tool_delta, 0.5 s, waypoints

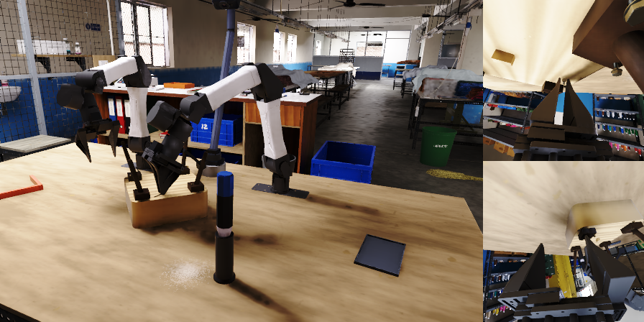R -447 319 1038, 41 80 -43, 79 -7 61, 74. L -216 366 874, -46 82 -34, 60 0 -80, 12. Camera 1220, 0 30 95, 100 -2 0

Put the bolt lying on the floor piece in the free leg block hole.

R499500499500501500500 L500500500500500500488
